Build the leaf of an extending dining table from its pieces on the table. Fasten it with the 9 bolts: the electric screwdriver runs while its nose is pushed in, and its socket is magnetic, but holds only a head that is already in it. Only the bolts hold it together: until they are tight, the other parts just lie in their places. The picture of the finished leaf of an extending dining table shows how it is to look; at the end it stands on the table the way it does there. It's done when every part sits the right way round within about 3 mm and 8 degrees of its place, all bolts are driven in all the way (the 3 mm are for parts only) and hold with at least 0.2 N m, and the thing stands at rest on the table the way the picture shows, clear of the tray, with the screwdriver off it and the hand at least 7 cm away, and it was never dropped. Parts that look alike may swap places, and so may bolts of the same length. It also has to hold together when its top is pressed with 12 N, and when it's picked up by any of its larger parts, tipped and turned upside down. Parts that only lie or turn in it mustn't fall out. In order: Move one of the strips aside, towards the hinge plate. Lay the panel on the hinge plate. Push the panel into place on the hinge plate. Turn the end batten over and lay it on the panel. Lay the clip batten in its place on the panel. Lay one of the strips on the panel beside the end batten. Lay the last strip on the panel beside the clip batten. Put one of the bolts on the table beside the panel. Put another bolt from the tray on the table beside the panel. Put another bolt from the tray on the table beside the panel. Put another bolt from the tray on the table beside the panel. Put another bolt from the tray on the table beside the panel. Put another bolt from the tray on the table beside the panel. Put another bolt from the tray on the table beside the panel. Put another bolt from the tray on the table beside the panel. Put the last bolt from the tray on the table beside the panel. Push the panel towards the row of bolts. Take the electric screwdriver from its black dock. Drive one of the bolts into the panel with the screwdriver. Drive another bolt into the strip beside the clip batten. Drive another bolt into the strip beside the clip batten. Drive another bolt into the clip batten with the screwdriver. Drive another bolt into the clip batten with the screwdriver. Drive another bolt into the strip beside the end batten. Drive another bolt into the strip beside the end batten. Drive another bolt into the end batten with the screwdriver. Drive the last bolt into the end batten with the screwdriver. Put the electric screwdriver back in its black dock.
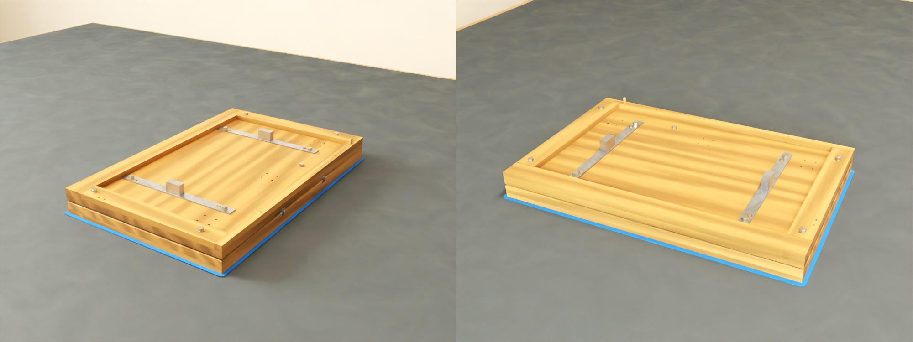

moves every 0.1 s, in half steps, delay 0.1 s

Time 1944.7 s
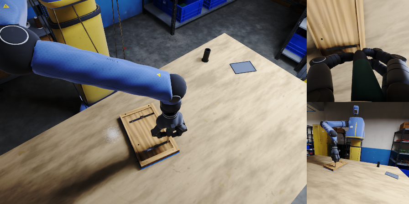C554 R521715357504600502597496526016t500480656i515519659m485518658e420584347

hold
hold
hold
hold
hold
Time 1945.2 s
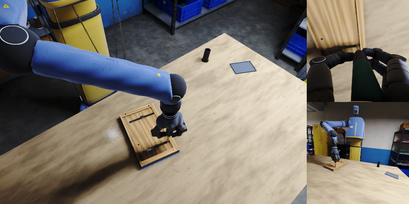C554 R521715357504600502597496526016t500480656i515519659m485518658e420584347

hold
hold
hold
hold
hold
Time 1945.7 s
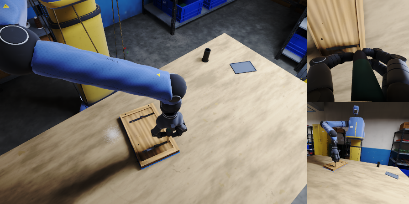C554 R521715357504600502597496526016t500480656i515519659m485518658e420584347

hold
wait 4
R498506504
R499502502
R499496502
R499486502
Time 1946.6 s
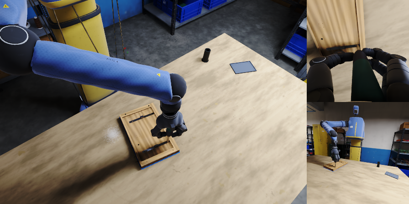C554 R521715357504600502597496526016t500480656i515519659m485518658e420584347

R497478501501502498500
R488470493504508500500m500490494
R473464482511516500500
R456468471519528501500
R441474459527536502500
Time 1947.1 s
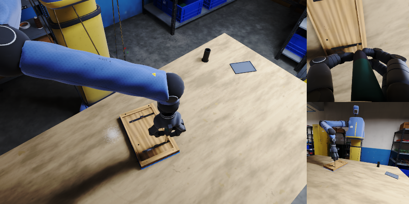C554 R516709354504600509599495514016t500480657i515519659m485519658e412582343

R435482452532540502500
R430488450532542502500e425516483
R423496449530542499500
R421500451532542496500
R411508453531542493500
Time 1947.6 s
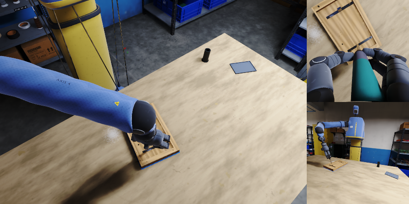C554 R500706342511595531598496479016t500480657i515519659m485519658e394585339

R410510455530540491500e389532498
R409514459529540488500
R410516461527540487500
R410520466526540485500
R414520472525540482500
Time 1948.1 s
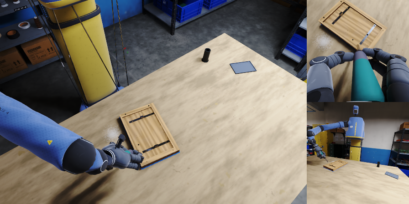C554 R477710331533582546583497445016t500480657i515519659m485519658e363594339

R427528483523542481500
R438538492522542479500e392552542
R455548505521542476500e405548543
R467552512519542475500e413542544
R478548517515536478500
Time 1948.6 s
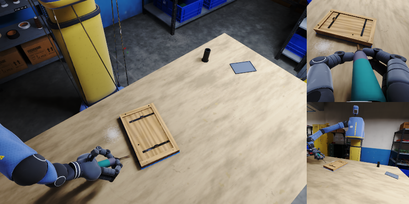C554 R462720327563565543557499418016t500480657i515519659m485519658e333605348

R484538513511528483500
R488530508506518490500
R495522507
R500514504499502497500
R503506503
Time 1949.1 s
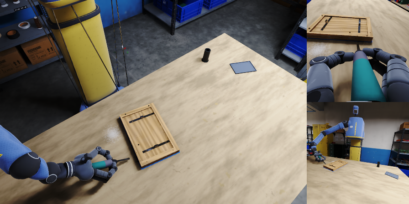C554 R459729329576554536543500410016t500480657i515519659m485519658e322615357

hold
hold
R498496504
Ri500490495
hold
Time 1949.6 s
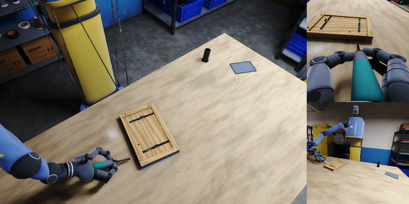C554 R459729329576554536543500410016t500480657i515519659m485519658e322615357

hold
hold
hold
hold
hold
hold
hold
hold
hold
hold
hold
hold
hold
hold
hold
hold
hold
hold
hold
hold
hold
hold
hold
hold
hold
hold
hold
hold
hold
hold
hold
hold
hold
hold
hold
hold
hold
hold
hold
hold
hold
hold
hold
hold
hold
hold
hold
hold
hold
hold
hold
hold
hold
Rm500489494
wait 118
R503496503
R507494505497498501500
R509494506496498500500
R509494506496498498500
R506496507496498498500
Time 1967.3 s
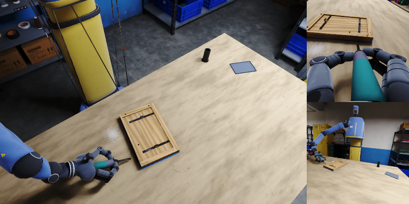C554 R460729329576555535543498410016t500480657i515519659m485519658e323615357

R507496505
R505498504
R503500503e513500495
R500502504
R499494502
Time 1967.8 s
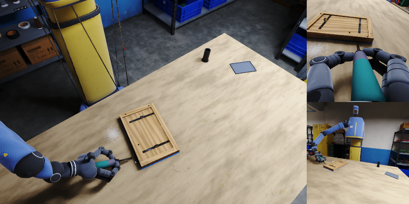C554 R461730330576554536544497410016t500480656i515519659m485518658e324615357

hold
hold
hold
hold
hold
hold
hold
hold
hold
Rm500489493
hold
hold
Rt500512494
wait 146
R500494504
R504492506
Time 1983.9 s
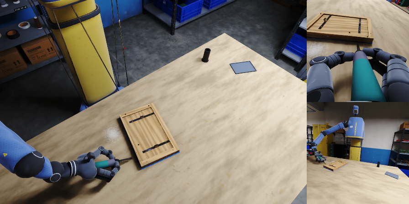C554 R461730330576555536544497410016t500480657i515519659m485518658e323615357

R507492505
R507494505500498500500
hold
R504496506
R504496506
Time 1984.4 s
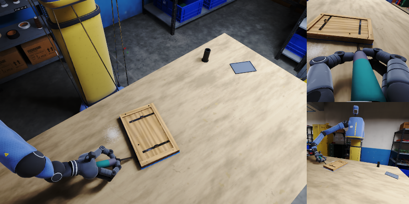C554 R462729331576554536545497411016t500480657i515519659m485518658e324615357

R506494507
R505494504
R505494504
R503496503
R503498503
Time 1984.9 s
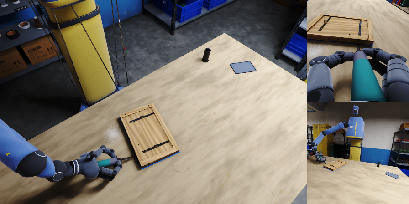C554 R464729331576554536545497411016t500480657i515519659m485518658e325616357

hold
R502498505501502503500
R502496505512510507500
R502496505518514509500
R503498503491494496500
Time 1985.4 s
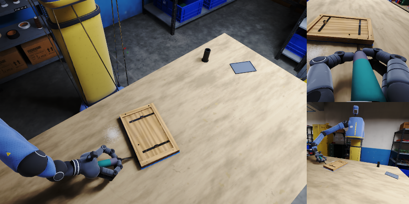C554 R464729331576555536542501409016t500480656i515519659m485518658e325616357

R503498503464474481500
R503496503479484489500m500489494
R503496503507506503500
R501498503516512504500
R498502504510506496500
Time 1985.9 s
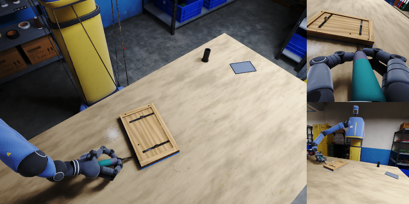C554 R464729331576554536547494412016t500480656i515519659m485518658e325616357

R497504501506500490500
R497506501507500488500
R499506502507500488500
R499504502505500487500
R501502503505500489500
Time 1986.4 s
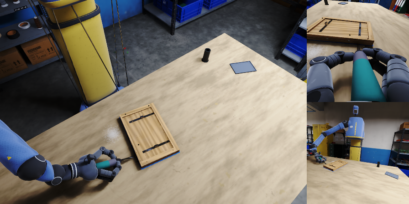C554 R463731331580546539545498411016t500480656i515519659m485518658e326620359

R500502504504502491500
hold
R502498505501500498500
R501494503
R497494501
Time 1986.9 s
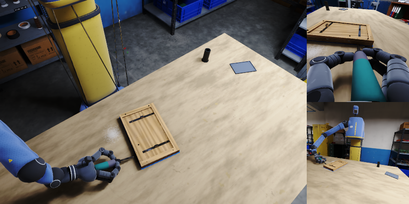C554 R462732331583540540544497410016t500480656i515519659m485518658e327623361

R491494496
R484494491
R480492490
R480492492500500500500
R485494494
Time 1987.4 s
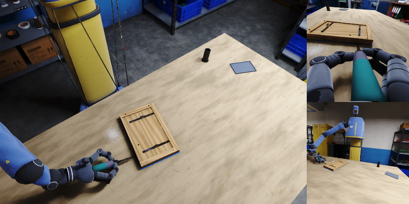C554 R460732329583539540544497410016t500480657i515519659m485518658e326622360

R490494498
hold
hold
R501496503
hold
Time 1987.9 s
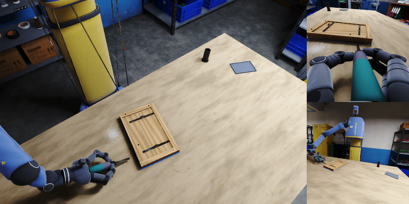C554 R457731328583539540544498410016t500480657i515519659m485518658e325621360

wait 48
R498494504
R498494506498502504500
R498492510494508509500
R500488515493512512500
R502486522491514516500
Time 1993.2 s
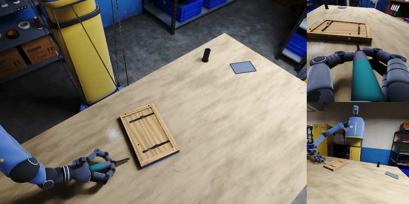C554 R457731329583544535540497408016t500480657i515519659m485518658e320620362

R506484522491514518500t500512493
R503486519492512514500e471486503
R504488512494510509500
hold
R500494504499502502500
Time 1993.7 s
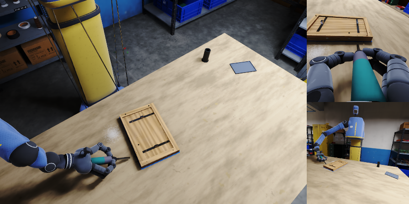C554 R458729333580554525532496405016t500480656i515519659m485518658e312618363

hold
hold
hold
hold
hold
hold
hold
hold
R499496502
hold
hold
hold
hold
hold
hold
hold
hold
hold
hold
hold
hold
hold
hold
hold
hold
hold
hold
hold
hold
hold
hold
hold
hold
hold
hold
hold
hold
hold
Ri500491496
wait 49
R501496503
R504496506497500501500
R508498507496498500500
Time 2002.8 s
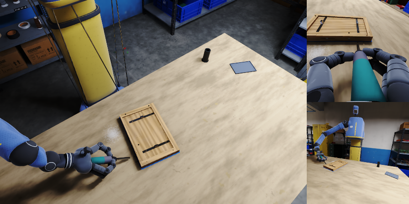C554 R458729333580554525532496405016t500480656i515519659m485518658e312618364

R508498507
R509498506496498498500
hold
R503498503
R501500503
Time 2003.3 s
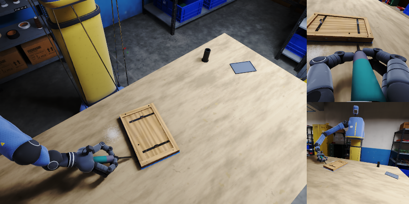C554 R460730333580554524533494406016t500480656i515519659m485518658e313619364

R501502503
R499502502
R499494502
Ri500490496
hold
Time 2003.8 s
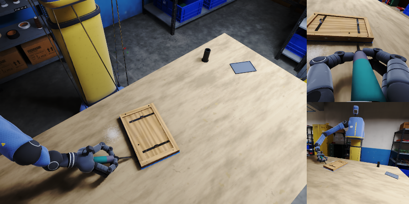C554 R460730334581554524533494406016t500480656i515519659m485518658e313619364

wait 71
Ri500490495
hold
hold
hold
hold
hold
hold
hold
hold
hold
hold
hold
hold
hold
hold
hold
hold
hold
hold
hold
hold
hold
hold
hold
hold
hold
hold
hold
hold
hold
hold
hold
hold
hold
hold
hold
hold
hold
hold
hold
hold
hold
hold
hold
hold
hold
hold
hold
hold
hold
hold
hold
hold
hold
hold
hold
hold
hold
hold
hold
hold
Rt500512494
hold
hold
hold
hold
hold
hold
hold
hold
hold
hold
R503494503
R507494505
R509494506
R507496503
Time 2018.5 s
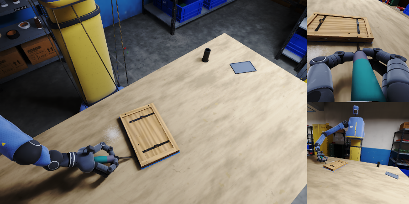C554 R461730334581554524533494406016t500480657i515519659m485518658e313619364

R507496503
R507494505
R505494504
R503496503
hold
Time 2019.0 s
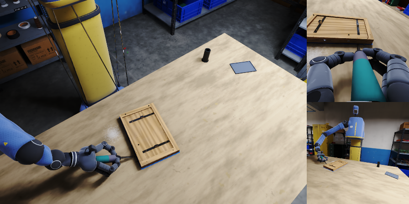C554 R462730334580554524533494406016t500480657i515519659m485518658e314620364

R502498505
hold
R502498505502502501500
R504496506513510505500
R504496506519514508500
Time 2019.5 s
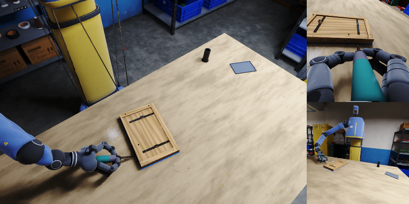C554 R462730334580554524532494406016t500480657i515519659m485518658e314620364

R503498503490494498500
R503498503462474487500
R503498503477484493500
R502496505507506503500
R500498504517510500500
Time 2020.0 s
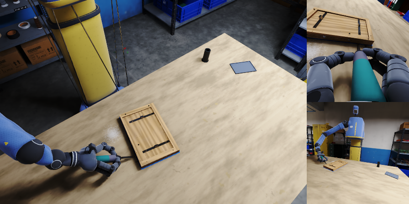C554 R463730334581554524536487408016t500480657i515519659m485518658e314620364

R497502503511504494500
R497506503506500490500
R497506501505500487500
R499504502505500487500
R497504501503500486500
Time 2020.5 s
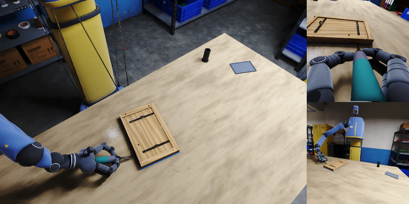C554 R462731334585546526532493406016t500480657i515519659m485518658e315624367

R498504504503500488500
R498504504503502493500
R500500504502500496500
R500498504501500498500
R499496502
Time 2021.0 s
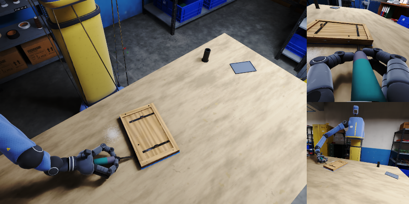C554 R461733334588539527532493405016t500480657i515519659m485518658e316627368

R496496500e504496495
R488494497
R481494494
R476494495
R476492495
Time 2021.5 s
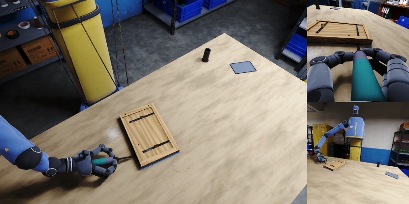C554 R459732333588539527532494405016t500480657i515519659m485518658e315626368

R483492495
R490494498
hold
hold
hold
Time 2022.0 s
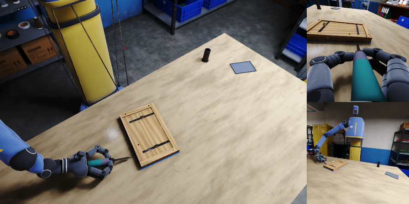C554 R455732332588539527532494405016t500480657i515519659m485518658e312624368

hold
hold
hold
hold
hold
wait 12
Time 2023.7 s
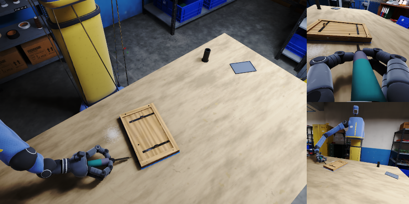C554 R455732332588539527532494405016t500480657i515519659m485518658e312624368

hold
hold
hold
hold
hold
hold
hold
Rt500512493
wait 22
R499494502
R502488501498498504500
R506476500495492507500
R515460495492482514500
R523446490487472523500
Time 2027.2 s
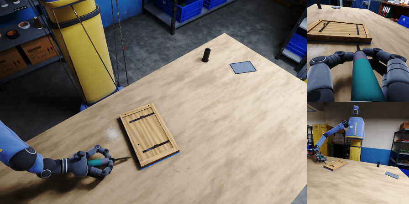C554 R456730332587541528534493406016t500480657i515519659m485518658e313623367

R534436486483464530500m500490494e572438428
R543436489481460531500e592446432
R554440494481462531500
R565446500480462528500
R578450506476462527500
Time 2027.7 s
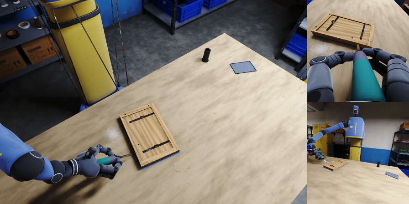C554 R465717329565563543560492421016t500480657i515519659m485518658e329609351

R593450510474460526500
R598454514472462525500
R603460518471462523500
R599470523472464521500
R601474528472464517500e660454494
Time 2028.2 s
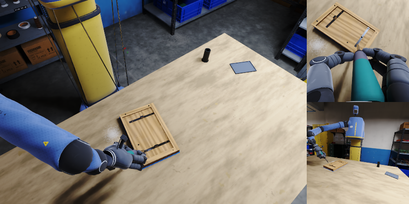C554 R489707332533584543586492450016t500480656i515519659m485518658e372594339

R598478529470464516500
R599478532467464512500
R594484534463462511500
R587490535461460510500e632462526
R583494536460458508500
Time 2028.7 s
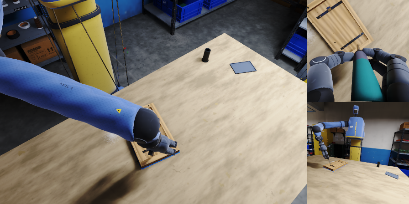C554 R513704339511596524598493482016t500480656i515519659m485518658e407584342

R574500535461458506500
R551506527471468503500
R533510520480480501500
R511510509489492500500
R504506506
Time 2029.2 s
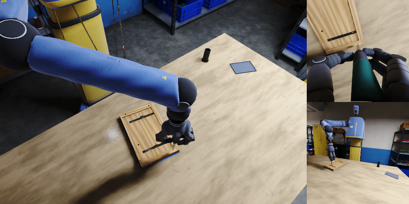C554 R527706344504600503599496510016t500480656i515519659m485518658e422580347

hold
hold
hold
hold
hold
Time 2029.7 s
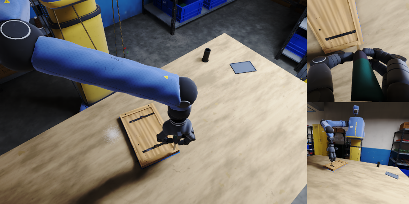C554 R528707344504600501599496512016t500480656i515519659m485518658e423581348

hold
hold
hold
hold
hold
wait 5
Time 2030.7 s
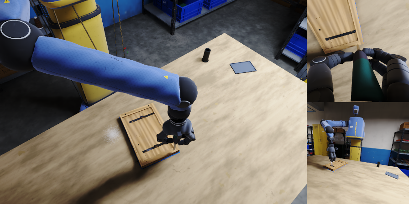C554 R528707344504600501599496511016t500480656i515519659m485518658e423581348

hold
hold
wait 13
R498498504
R497500507
R496502509
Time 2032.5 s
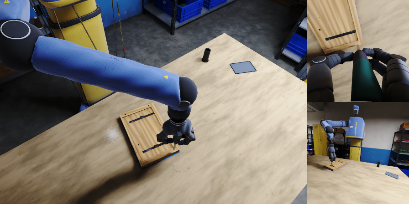C554 R528707344504600501599496511016t500480656i515519659m485518658e423581348

R496502509
R497502507
R498504506
R500504504
R501506503
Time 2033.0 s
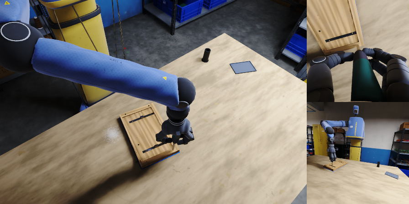C554 R527709346504600501599496511016t500480656i515519659m485518658e423582348

R499494502
R499492502
hold
hold
hold
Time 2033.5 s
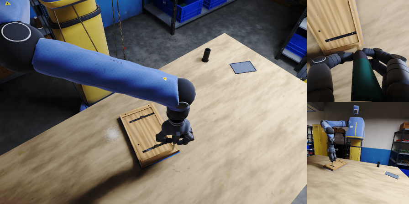C554 R527710346504600501599496512016t500480656i515519659m485518658e423583348

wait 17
Rm500490495
hold
R503496503
hold
hold
R499494502
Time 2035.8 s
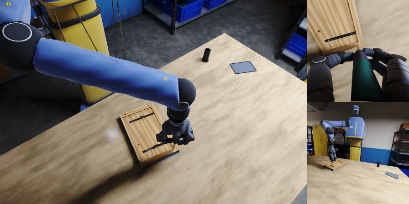C554 R527710346504600501599496512016t500480656i515519659m485518658e423583348

R500494500
hold
R499496502
R498496504
R500498504
R500500504
R500502504
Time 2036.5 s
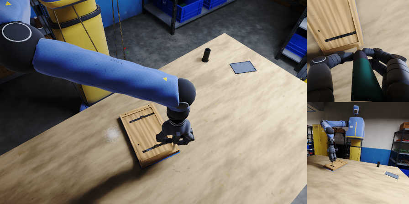C554 R527710345504600501599496511016t500480656i515519659m485518658e423583348

R499506502
R499506502
R498504504
hold
hold
